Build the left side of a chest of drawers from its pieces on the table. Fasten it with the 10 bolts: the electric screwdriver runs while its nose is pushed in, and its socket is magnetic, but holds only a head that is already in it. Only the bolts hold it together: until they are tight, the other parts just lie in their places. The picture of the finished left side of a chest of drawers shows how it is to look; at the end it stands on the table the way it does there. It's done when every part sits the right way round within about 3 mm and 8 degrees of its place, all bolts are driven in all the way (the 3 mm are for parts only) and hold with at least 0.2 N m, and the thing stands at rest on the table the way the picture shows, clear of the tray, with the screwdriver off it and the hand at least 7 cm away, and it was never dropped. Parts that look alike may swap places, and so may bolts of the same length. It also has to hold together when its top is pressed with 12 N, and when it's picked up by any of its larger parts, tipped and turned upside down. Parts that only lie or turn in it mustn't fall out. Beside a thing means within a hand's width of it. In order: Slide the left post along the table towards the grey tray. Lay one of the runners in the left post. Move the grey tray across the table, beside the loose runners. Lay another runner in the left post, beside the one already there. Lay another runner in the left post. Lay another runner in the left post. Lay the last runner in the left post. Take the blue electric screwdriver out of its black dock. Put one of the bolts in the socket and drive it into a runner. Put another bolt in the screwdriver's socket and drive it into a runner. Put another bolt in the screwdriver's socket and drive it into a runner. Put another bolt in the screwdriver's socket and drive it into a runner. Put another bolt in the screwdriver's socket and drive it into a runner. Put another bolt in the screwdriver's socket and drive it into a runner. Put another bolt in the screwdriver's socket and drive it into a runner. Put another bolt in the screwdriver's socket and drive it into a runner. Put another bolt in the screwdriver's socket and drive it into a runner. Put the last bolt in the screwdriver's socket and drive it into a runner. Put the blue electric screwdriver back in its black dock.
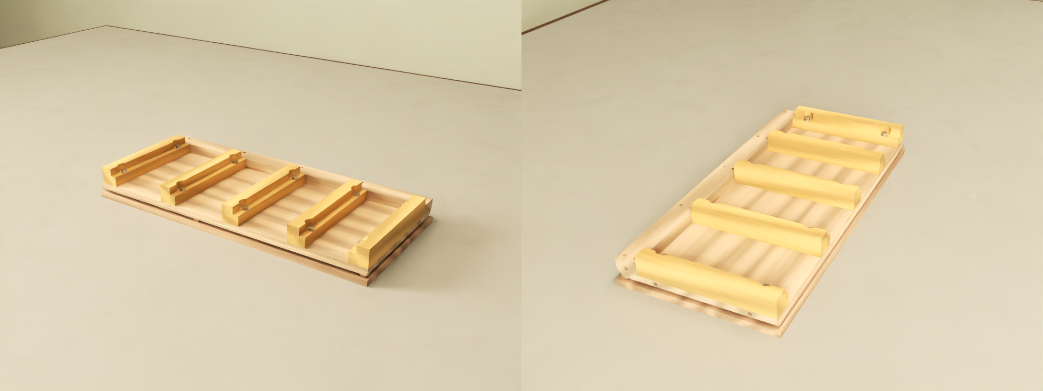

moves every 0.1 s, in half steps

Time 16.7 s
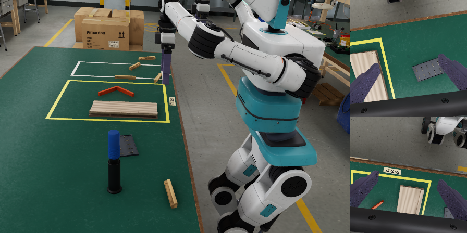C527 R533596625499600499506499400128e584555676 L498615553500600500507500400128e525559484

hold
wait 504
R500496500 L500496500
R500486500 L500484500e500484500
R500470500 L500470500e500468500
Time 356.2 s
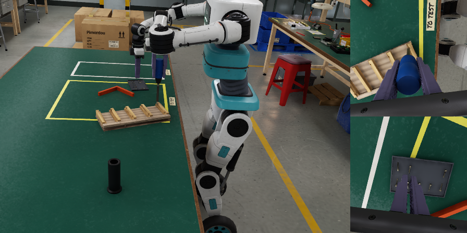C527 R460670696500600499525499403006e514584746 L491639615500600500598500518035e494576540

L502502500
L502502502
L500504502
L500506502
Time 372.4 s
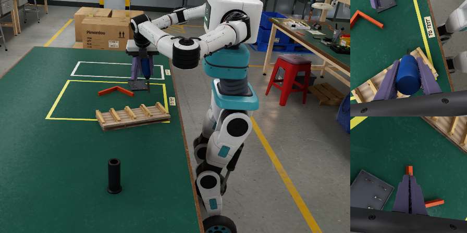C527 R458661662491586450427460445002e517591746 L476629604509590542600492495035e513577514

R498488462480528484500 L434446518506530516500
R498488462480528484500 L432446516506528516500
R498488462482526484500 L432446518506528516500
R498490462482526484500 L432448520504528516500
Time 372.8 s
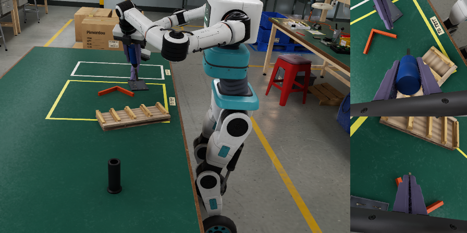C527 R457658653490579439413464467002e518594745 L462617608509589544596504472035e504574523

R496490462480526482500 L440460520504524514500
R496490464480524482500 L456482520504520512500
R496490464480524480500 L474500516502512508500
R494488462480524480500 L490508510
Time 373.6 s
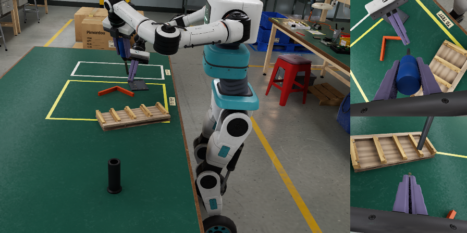C527 R455654637486561422401490510002e518601741 L451614613508589545590513458035e498572532

R498490474486514484500
R498494482490510490500
R498498492494506496500
R502498498498502498500
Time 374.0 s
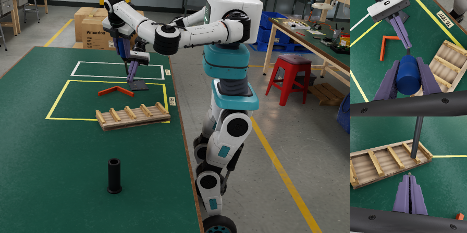C527 R455652633484556419402500518002e518603740 L451614613508589545590513458035e498572532

hold
R500500500
hold
hold
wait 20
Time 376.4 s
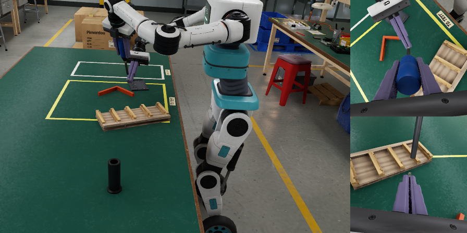C527 R455652633485556419402500518002e518603740 L451614613508589545590513458035e498572532

L502502502
L502506504
L502512508
L502516510
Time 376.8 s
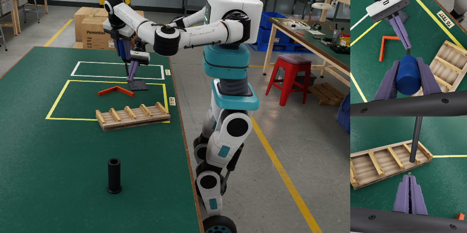C527 R455652633485556419402500518002e518603740 L452616615508589545590513458035e498573532

L502518510
L502516508
L502512506
L502508506
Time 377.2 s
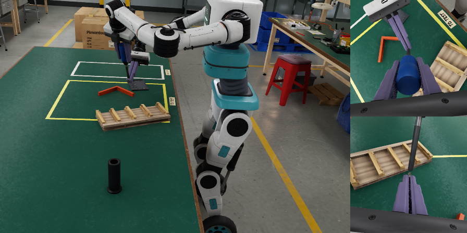C527 R455652633485556419402500518002e518603740 L452620616508589545590513458035e498575533

L502506504
L500504502
L500502502
hold
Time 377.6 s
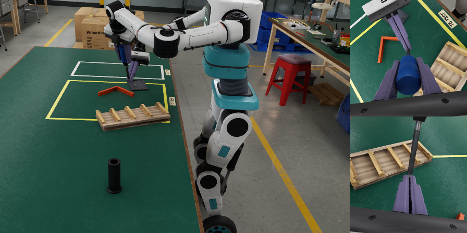C527 R455652633485556419402500518002e518603740 L452621617508589545590513458035e498575533

L502500500500492496500
L500500500498480490500
L500500500498468484500
R500498500 L502502500496462482500
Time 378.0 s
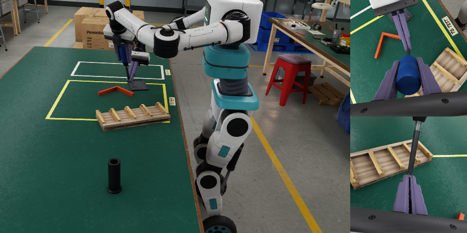C527 R455653633485556419402500519002e518603740 L452621617508589545597504475035e498575533

L502502502496456478500
L502502502496448474500
L502504502496442472500
L502504502494440470500
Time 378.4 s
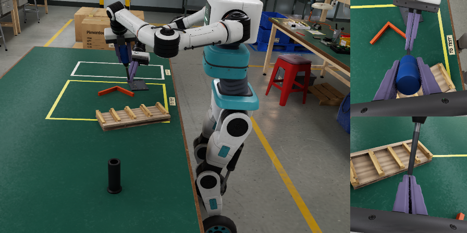C527 R455653634485556419402500519002e518603740 L453622617508589545597484516035e498575532

L502502502494438468500
L502500502494434468500e500488496
Re496496502 L502500500494436468500
L502500500496440470500
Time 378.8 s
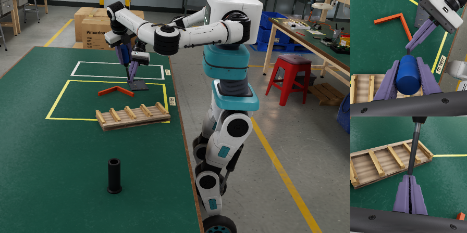C527 R455653633485556419402500518001e517603740 L453622617508589545572464559035e498573532

L500500502498472488500
L500502502500522510500
L500502500504550524500
L500502500506554528500
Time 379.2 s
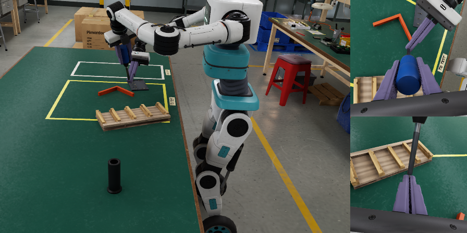C527 R455653634485556419402500518002e517602740 L453622617508589545583470546035e498573532

L500502500504540520500
hold
L500502502500504502500
hold
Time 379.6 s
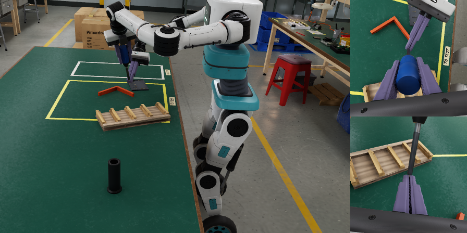C527 R455653634485556419402500518001e517602740 L453622617508589545591475534035e498574532

hold
hold
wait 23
R500498500500500500514
R500498500500500500507
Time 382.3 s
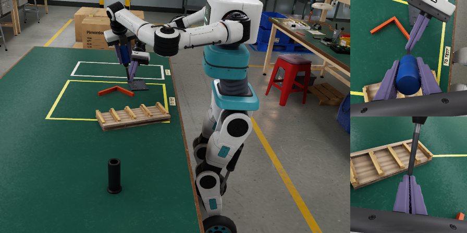C527 R455652633485557419402500519001e517602740 L453622617508589545590475534035e498574532

hold
R500498498498500500500
hold
R502500500
L500498500
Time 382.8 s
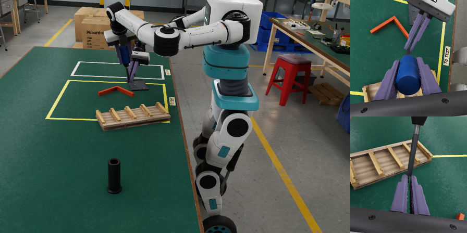C527 R455652633485556419402500518006e517602740 L453622617508589545590475534035e498574532

R502496508 L498490496
R504490516 L500482490
R506492526506494506500 L514480476494502504500
R506494534512486514500 L532488462486506506500
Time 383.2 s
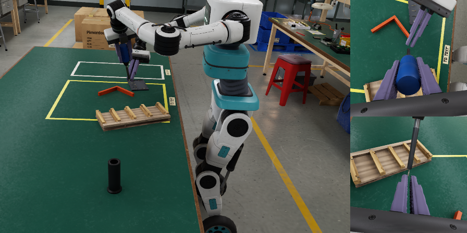C527 R456651637485557419401498517006e518601743 L454620614507590543591476534035e499572530

R504500532516482518500 L550504448478512508500
R498508530520478520500 L562518440472514508500
R498512528522476522500 L566524438472514508500
R498512526520478522500 L566524438472516506500
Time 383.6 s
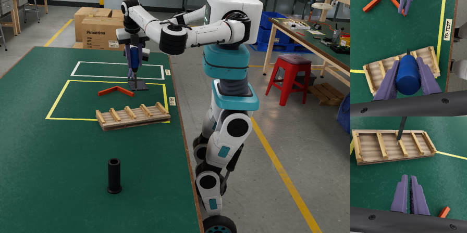C527 R456652643488566426402481499006e518597744 L466623602503597525595489529035e504569522

R498510526520478522500 L568524438470516506500
R498510526520476522500 L566526440470516506500
R498510526520474520500 L550530454478512504500
R498510524520474518500 L534532470486508502500
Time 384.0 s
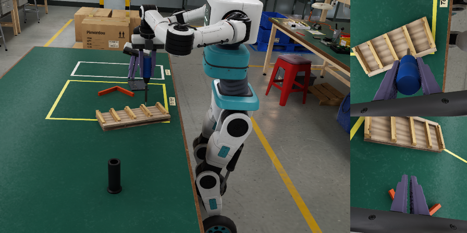C527 R455654649489575434408467478006e516594744 L480630589499600504598500519035e508569517

R498510524520474518500 L518526484492504500500
R500512524520474518500 L506516494
R498512524520472516500 L500506500
R498512524520472516500
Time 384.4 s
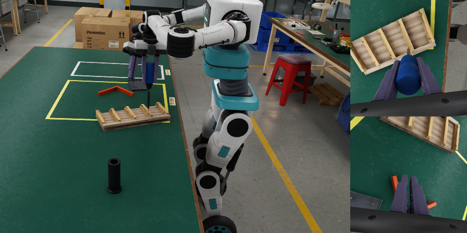C527 R455656654491583444420461454006e514592743 L482634587500600500598500517035e509570517

R498510524518472516500
R500510526518472514500 L500498500
R498508526520470512500
R498508524520470512500
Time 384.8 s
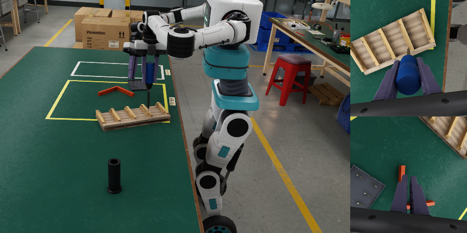C527 R454658659493589455437461433006e512590742 L482634587500600501598500517035e509570517

R500510524518470510500
R500510526518468510500
R500510526518468510500
R500510526518468508500
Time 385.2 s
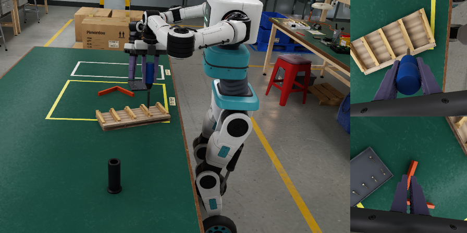C527 R454660664495594466459467415006e510588741 L482634587500600501598500517035e509570517

R500508526518468506500
R500508526518468506500
R498510526518468506500
R498510526516468504500
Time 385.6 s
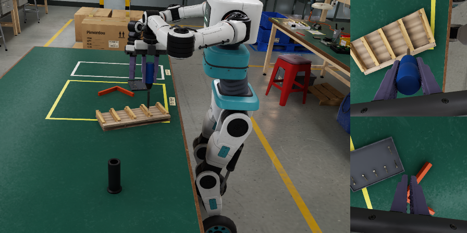C527 R454662670497598478483478404006e508587739 L482634587500600501598500517035e509570517

R500510526516466502500
R498508528518466502500
R498508526518468502500
R500512526516468502500
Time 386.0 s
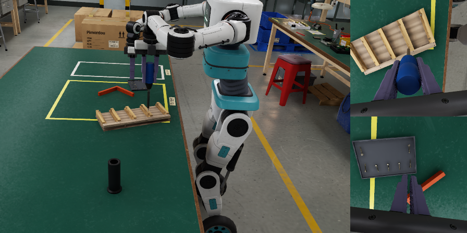C527 R454664675500600491509491401006e505585736 L482634587500600501598500517035e509570517

R498518522514470502500
R498526518512478500500
R498524510506488500500
R500520502
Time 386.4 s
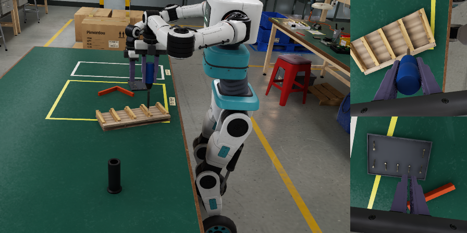C527 R454669679500600499526499403006e504586734 L482634587500600501598500517035e509570517

R502510500
hold
R500500500
hold
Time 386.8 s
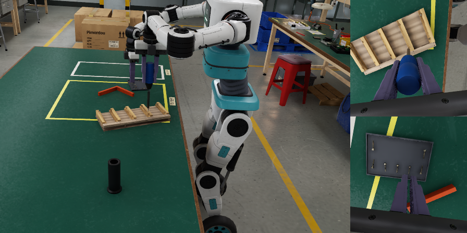C527 R454671679500600499526499403006e504587734 L482634587500600501598500517035e509570517

hold
hold
hold
hold
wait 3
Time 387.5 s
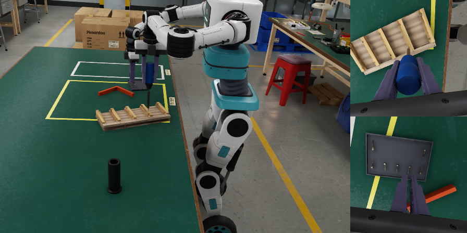C527 R454671679500600499526499403006e504587734 L482634587500600501598500517035e509570517

hold
hold
hold
hold
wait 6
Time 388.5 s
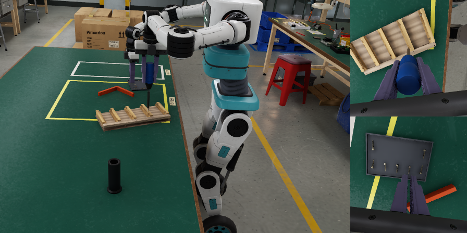C527 R454671679500600499526499403006e504587734 L482634587500600501598500517035e509570517

hold
hold
hold
hold
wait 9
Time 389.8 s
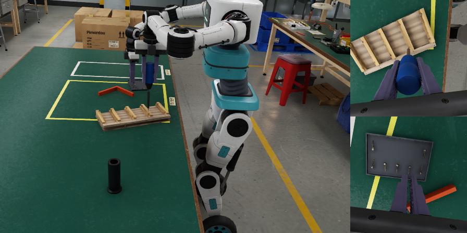C527 R454671679500600499526499403006e504587734 L482634587500600501598500517035e509570517

hold
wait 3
L502502500
L502508500
L502514500
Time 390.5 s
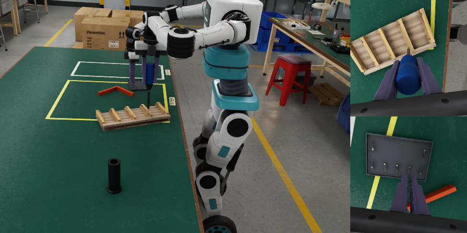C527 R454671679500600499526499403006e504587734 L482635587499600501598500517035e509571517

L502516500
L500512500
L500508500
L500506500
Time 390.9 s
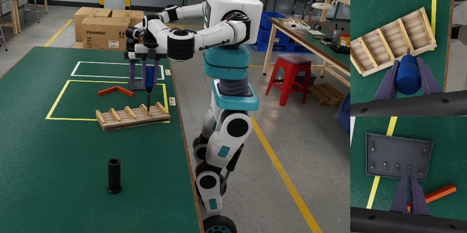C527 R454671679500600499526499403006e504587734 L482638587500600501598500517035e509572516

hold
L500500500
L500502502
L500504502
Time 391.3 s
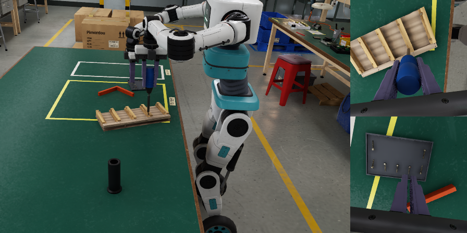C527 R454671679500600499526499403006e504587734 L482639587500600501598500517035e509573517

L500504500
L502506500
L502506500
hold
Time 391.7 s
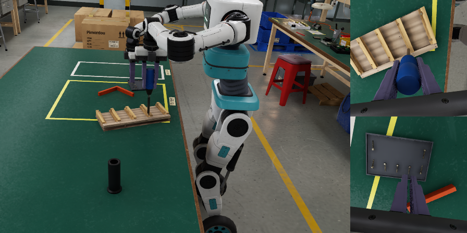C527 R454671679500600499526499403006e504587734 L482641587499600501598500517035e509574517

L500500500
hold
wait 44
R502504500 L500502500
R504510502 L500506500
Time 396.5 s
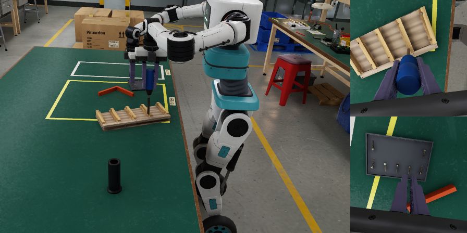C527 R454671679500600499526499403006e504587734 L482642587500600501598500517035e509574517

R506520502 L500510500
R506528502 L502510500e498498502
R504526502e500504498 L502512500
R504520502 L500510500
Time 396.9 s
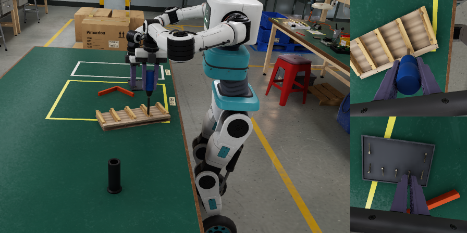C527 R455676680500600499526499403006e504589734 L482643587499600500598501517035e509573517

R500514500
R502514500502500500500
R500508500 L502508500
R500504500
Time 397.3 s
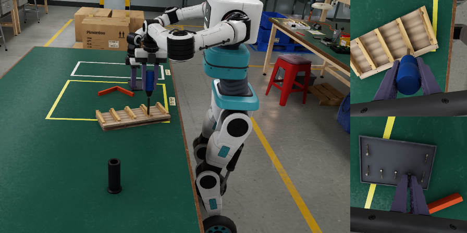C527 R456679680500600499526500403006e504589733 L482643587499600500598501517035e509573517

hold
hold
R500502500500500500494
hold
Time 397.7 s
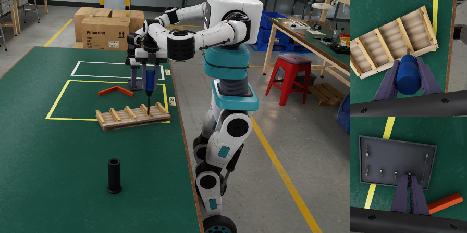C527 R456679680500600499526500403006e504589733 L482643587499600500598501518035e509573517

hold
L500508500
hold
hold
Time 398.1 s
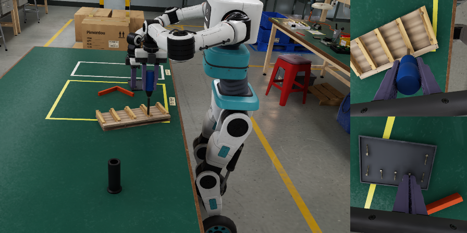C527 R456679680500600499526500403002e504589733 L482643587499600500598501518035e509573517

hold
L500510500
hold
hold
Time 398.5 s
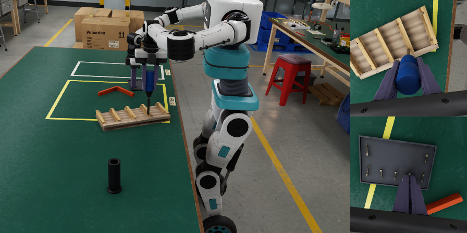C527 R456679680500600499526500403002e504589733 L482643587499600500598500517035e509573517

hold
hold
hold
hold
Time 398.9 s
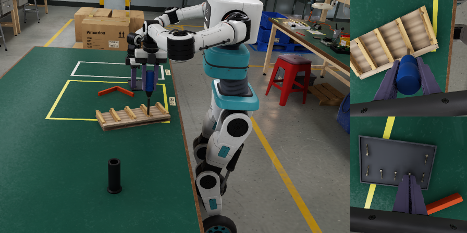C527 R456679680500600499526500403002e504589733 L482643587499600500598500517035e509573517

hold
hold
hold
L500510500
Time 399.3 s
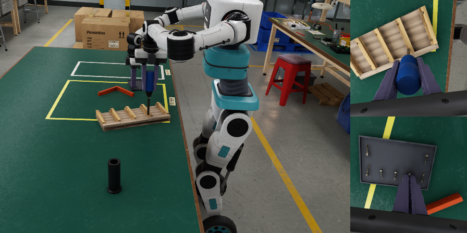C527 R456679680500600499526500403002e504589733 L482643587499600500598500517035e509573517

hold
L500508500
hold
hold
